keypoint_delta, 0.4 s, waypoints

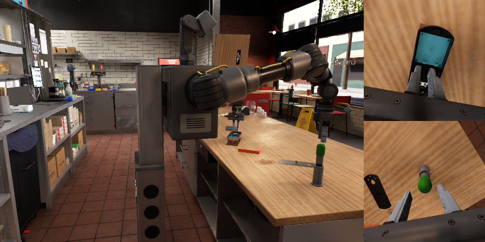R 622 290 1075, 0 100 0, -34 0 -94, 54. L 391 416 1775, 0 100 0, -93 0 36, 16. Base. Camera 1272, 0 19 98, 100 0 0

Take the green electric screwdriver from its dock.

R500508499500501500500501500 L500500500500500500500500500 B500500500
